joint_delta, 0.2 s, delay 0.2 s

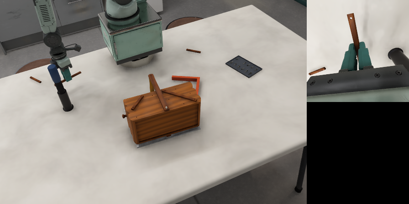R joints 73 45 -2 131 20 4 -23, 87 -364 67, 0 0 -100, 96 30 0, 11. Camera 1239 -337 920, -67 22 -70, 39 92 -8

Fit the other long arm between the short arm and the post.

R395346419504441660505489
